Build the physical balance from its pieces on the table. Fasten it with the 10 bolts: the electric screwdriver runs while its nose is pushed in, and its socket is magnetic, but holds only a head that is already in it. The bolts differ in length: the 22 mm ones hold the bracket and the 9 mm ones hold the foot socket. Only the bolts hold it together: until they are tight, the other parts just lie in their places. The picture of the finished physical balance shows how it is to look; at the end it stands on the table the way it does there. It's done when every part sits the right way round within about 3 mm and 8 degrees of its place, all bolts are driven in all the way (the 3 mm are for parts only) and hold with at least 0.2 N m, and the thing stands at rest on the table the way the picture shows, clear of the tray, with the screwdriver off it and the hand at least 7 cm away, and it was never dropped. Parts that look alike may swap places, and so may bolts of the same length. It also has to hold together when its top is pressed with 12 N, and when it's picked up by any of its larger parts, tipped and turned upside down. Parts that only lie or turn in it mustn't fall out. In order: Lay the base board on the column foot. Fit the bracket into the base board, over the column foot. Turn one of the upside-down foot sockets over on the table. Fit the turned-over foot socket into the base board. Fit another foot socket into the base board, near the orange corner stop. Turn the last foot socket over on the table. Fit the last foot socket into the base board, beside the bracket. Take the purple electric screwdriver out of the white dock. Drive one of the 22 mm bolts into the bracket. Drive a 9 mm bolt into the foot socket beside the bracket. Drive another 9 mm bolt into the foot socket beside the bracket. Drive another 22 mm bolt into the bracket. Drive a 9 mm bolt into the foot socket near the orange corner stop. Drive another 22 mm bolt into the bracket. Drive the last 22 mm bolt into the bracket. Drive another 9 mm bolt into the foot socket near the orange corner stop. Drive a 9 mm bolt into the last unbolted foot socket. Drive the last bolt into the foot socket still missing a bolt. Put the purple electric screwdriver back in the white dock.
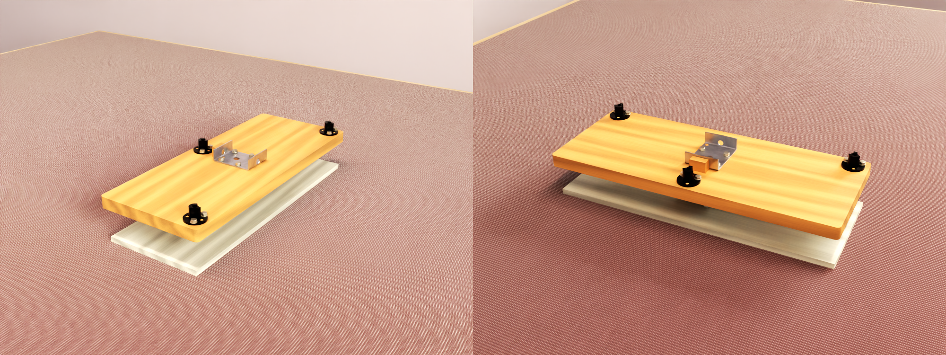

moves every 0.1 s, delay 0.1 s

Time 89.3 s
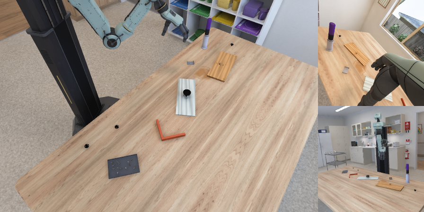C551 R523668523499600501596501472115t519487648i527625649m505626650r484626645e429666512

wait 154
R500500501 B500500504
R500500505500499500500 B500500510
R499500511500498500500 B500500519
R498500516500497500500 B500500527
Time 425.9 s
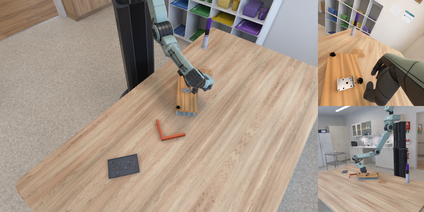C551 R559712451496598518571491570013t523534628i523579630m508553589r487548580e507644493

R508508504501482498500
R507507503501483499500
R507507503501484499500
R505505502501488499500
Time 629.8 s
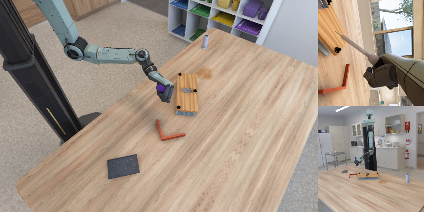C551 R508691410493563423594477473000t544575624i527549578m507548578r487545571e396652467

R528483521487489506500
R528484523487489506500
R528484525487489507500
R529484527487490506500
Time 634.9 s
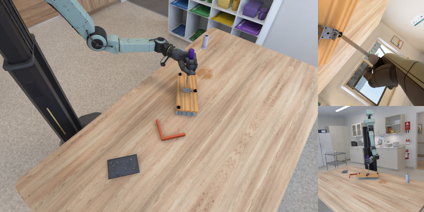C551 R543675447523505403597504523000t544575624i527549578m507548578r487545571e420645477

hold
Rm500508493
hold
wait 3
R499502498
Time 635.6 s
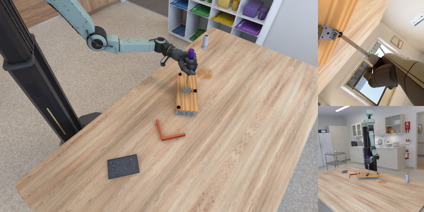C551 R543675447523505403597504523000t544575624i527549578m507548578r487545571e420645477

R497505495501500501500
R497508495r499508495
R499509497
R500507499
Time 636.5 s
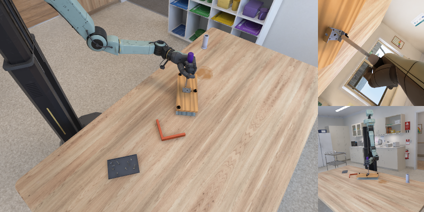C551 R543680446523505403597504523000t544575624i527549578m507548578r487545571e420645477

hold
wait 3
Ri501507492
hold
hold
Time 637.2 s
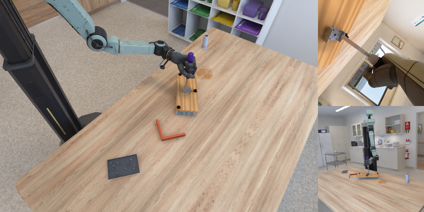C551 R543680446523505403597504523000t544575624i527549578m507548578r487545571e420645477

hold
hold
hold
hold
Ri500507492r500507494
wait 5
Rm499508493
hold
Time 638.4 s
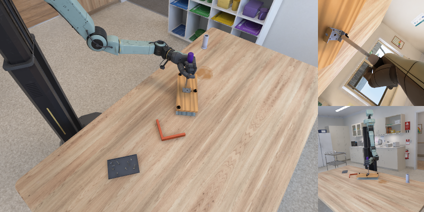C551 R543680446523505403597504523000t544575624i527549578m506548578r487545571e420645477

hold
Ri501507492
Rm500508494
hold
Rr499507495
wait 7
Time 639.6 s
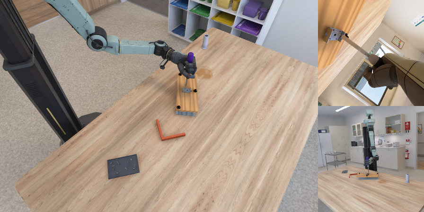C551 R543680446523505403597504523000t544575624i527549578m507548578r487545571e420645477

hold
hold
Rm500508494
hold
hold
hold
hold
Rm501508493
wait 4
Rm500508494
hold
Rm499508494r499507494
hold
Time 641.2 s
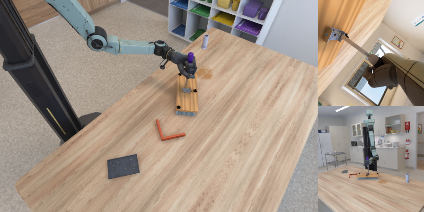C551 R543680446523505403597504523000t544575624i527549578m507548578r486545571e420645477

hold
Ri501507492
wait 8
Rm500508493
hold
hold
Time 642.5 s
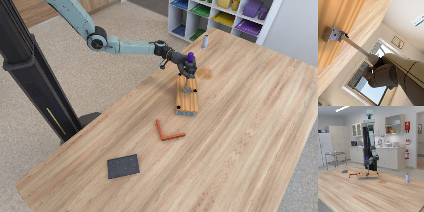C551 R543680446523505403597504523000t544575624i527549578m507548578r487545571e420645477

Rr500508495
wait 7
Rm500508494r499507494
hold
hold
hold
hold
hold
hold
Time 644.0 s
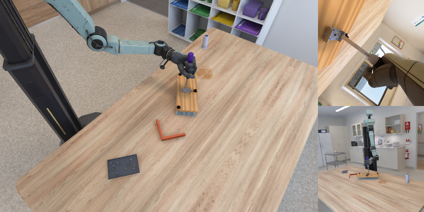C551 R543680446523505403597504523000t544575624i527549578m507548578r487545571e420645477

hold
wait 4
Rr499508495
hold
hold
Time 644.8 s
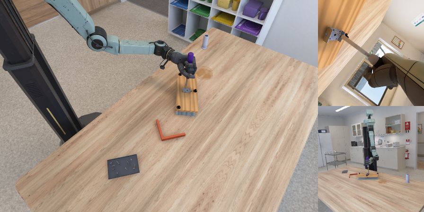C551 R543680446523505403597504523000t544575624i527549578m507548578r487545571e420645477

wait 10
Rr499507494
hold
hold
hold
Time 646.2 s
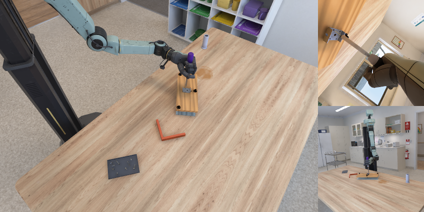C551 R543680446523505403597504523000t544575624i527549578m507548578r486545571e420645477

hold
hold
hold
hold
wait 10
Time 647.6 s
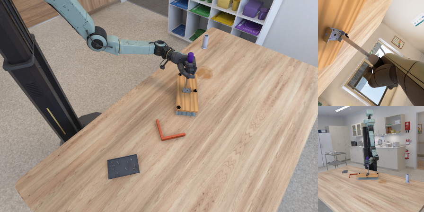C551 R543680446523505403597504523000t544575624i527549578m507548578r486545571e420645477

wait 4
R500500500r500508495
R500503500e501503500
R500507500e500507500
R500506500
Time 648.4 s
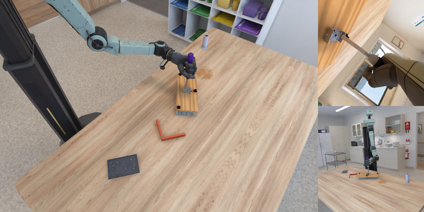C551 R543682446523505403597504523000t544575624i527549578m507548578r487545571e420646477

Rm500508493
hold
R499500500r499507494
hold
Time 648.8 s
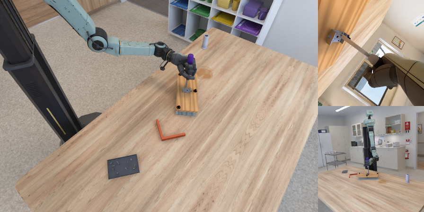C551 R543682446523505403597504523000t544575624i527549578m507548578r487545571e420646477

hold
hold
R500501500
R499505501
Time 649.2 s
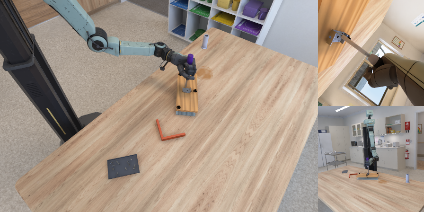C551 R543682446523505403597505523000t544575624i527549578m507548578r487545571e420646477

R498507501
R499506500
R500503500500500500500
hold
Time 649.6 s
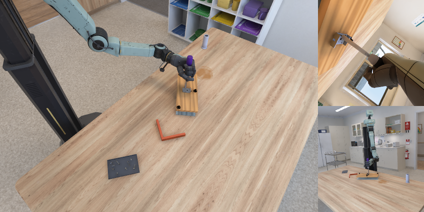C551 R542685446523505403597504523000t544575624i527549578m507548578r487545571e421646477

Ri500507491
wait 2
Rm500508494
R501500500
R503500499
R501500500
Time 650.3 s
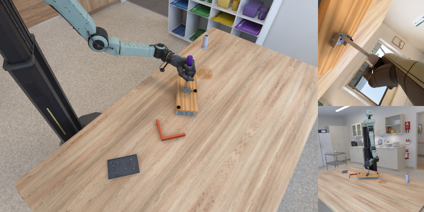C551 R543685446523505403597504523000t544575624i527549578m507548578r487545571e422646477

R498500502i501507492
R498500501
R501500498
R502500499
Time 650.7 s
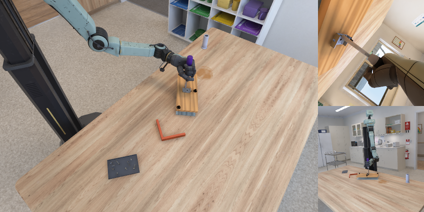C551 R542685446523505403597504523000t544575624i527549578m507548578r487545571e421646477

R501500503
R500501503
R499501500r499508495
R499501499
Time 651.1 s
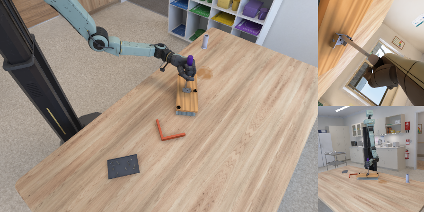C551 R543685446523505403597505523000t544575624i527549578m507548578r487545571e422646477

hold
hold
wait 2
R500501500
R500502500499500500500
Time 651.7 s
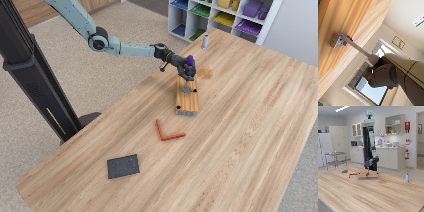C551 R543685446523505403597504523000t544575624i527549578m507548578r487545571e421646477

R500503500
R500504500498500499500
R500504500
Ri501507492
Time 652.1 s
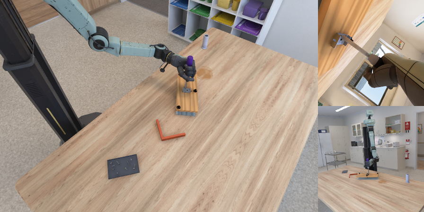C551 R543685446523504403597504523000t544575624i527549578m507548578r486545571e422645477

hold
hold
Rr500507494
hold
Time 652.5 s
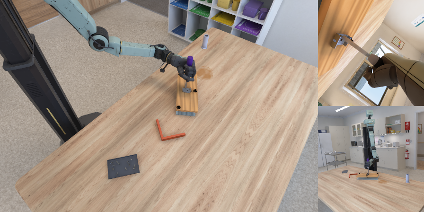C551 R543686446523504403597504524000t544575624i527549578m507548578r486545571e422646477

hold
R500501500500501500500
R500499500
R499499500500500500500
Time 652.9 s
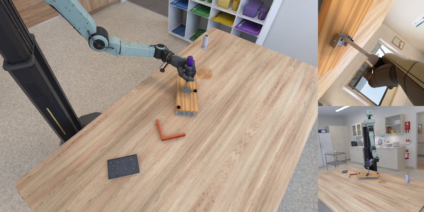C551 R543685446523505403597505523000t544575624i527549578m507548578r487545571e422646477

hold
hold
hold
hold
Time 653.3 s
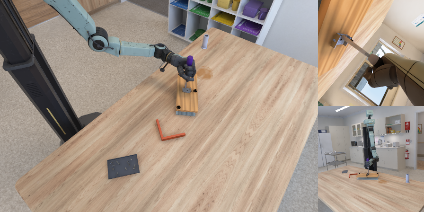C551 R543685446523505403597505523000t544575624i527549578m507548578r487545571e421646477

hold
R500502500499500499500
hold
R500503500499500500500r499507494
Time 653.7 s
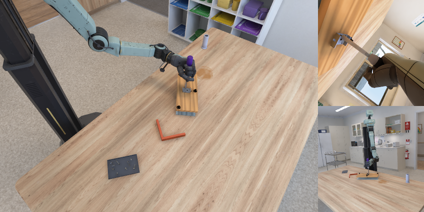C551 R542685446523505403597504523000t544575624i527549578m507548578r487545571e422646477

hold
R500503500498500500500
hold
hold
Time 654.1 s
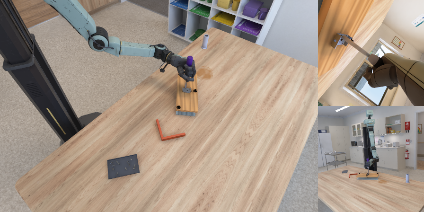C551 R543686446523504403597504524000t544575624i527549578m507548578r487545571e422646477

hold
hold
hold
hold
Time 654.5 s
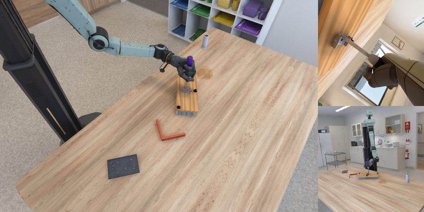C551 R543686446523504403597504524000t544575624i527549578m507548578r487545571e422646477

hold
hold
hold
R500503500
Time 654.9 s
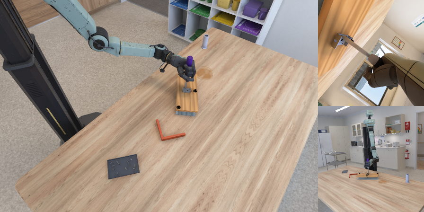C551 R543686446523504403597504524000t544575624i527549578m507548578r487545571e422646477

hold
hold
R499503499
hold
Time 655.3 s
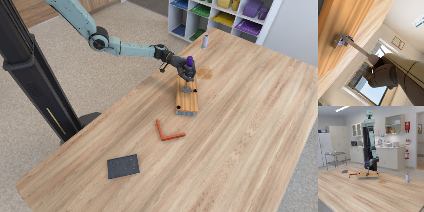C551 R543686446523504403597504524000t544575624i527549578m507548578r487545571e422646477

Rr499508495
hold
hold
R500503500
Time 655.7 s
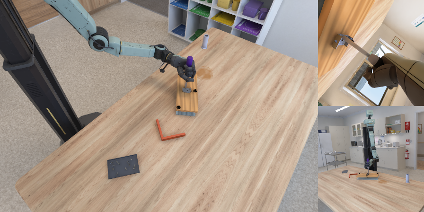C551 R543686446523504403597504524000t544575624i527549578m507548578r486545571e422646477

hold
Rr500507494
R500503499
hold
